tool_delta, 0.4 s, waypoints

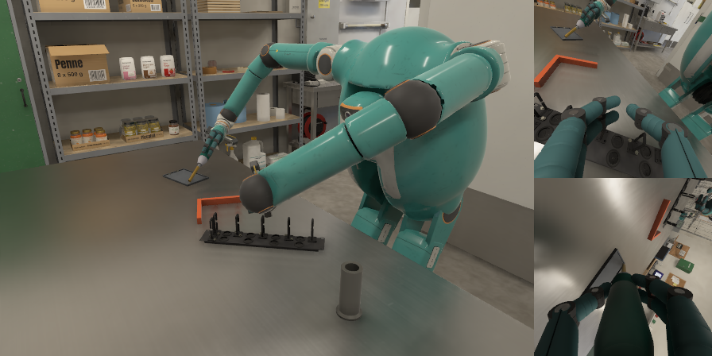R -233 431 1366, -29 44 -85, 34 -78 -52, 25, tips 0 -22 145, 12 19 146, -12 21 146. L -4 395 867, 8 47 88, 97 -23 4, 8, tips 0 13 146, 12 -12 147, -12 -13 147. Base. Camera 1259, -1 36 93, 100 2 0

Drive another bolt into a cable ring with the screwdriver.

R487515481498500553485t500527489i500483493m500476490 L500500500500500500501t500500500i500500500m500500500 B500500500
